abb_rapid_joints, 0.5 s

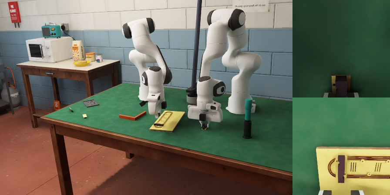R joints 19 31 19 117 -18 34 -53, 525 12 84, 0 1 -100, -97 -23 0, 24. L joints 14 19 0 159 -9 2 27, 410 261 17, 0 0 -100, -8 100 0, 12. Camera 1935 900 729, -79 -54 -30, -54 84 -7
T_ROB_R: MoveAbsJ [19.2,31.5,19.3,116.8,-17.7,34.1,-53.2], vmax, fine, tool0;
T_ROB_R: g_MoveTo 24.4;
T_ROB_L: MoveAbsJ [13.5,19.2,0.1,159.0,-9.4,1.7,27.5], vmax, fine, tool0;
T_ROB_L: g_MoveTo 12.4;

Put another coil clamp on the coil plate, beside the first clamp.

T_ROB_R: MoveAbsJ [14.0,27.4,17.3,124.4,-15.9,29.9,-52.4], vmax, fine, tool0;
T_ROB_R: g_MoveTo 33.4;
T_ROB_L: MoveAbsJ [10.7,8.7,7.3,159.0,-6.0,12.5,25.8], vmax, fine, tool0;
T_ROB_L: g_MoveTo 0.0;
